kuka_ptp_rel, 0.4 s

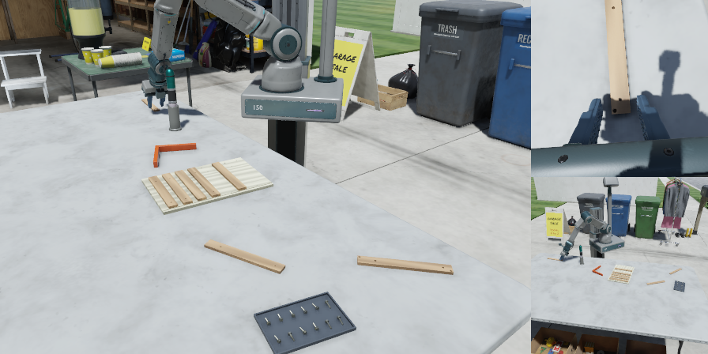R joints 62 53 -33 113 143 -2 96, -19 -534 31, -40 -34 -85, -65 76 0, 39. Torso joints 514. Base. Camera 1607 221 556, -88 -16 -44, -18 98 0

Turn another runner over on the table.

PTP_REL {A1 -0.56, A2 2.04, A3 -0.66, A4 -0.21, A5 0.47, A6 1.54, A7 0.79}
